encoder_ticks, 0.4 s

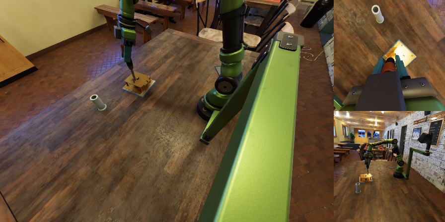R joints 1 19 12 89 -7 72 -76, 459 123 233, 16 29 -94, 87 -50 -1, 34. Camera 19 441 534, 30 -46 -83, -84 -55 0
2063,2259,2181,3055,1970,2873,1186,34

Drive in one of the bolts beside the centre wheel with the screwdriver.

2039,2413,2171,2819,1903,2968,1178,0
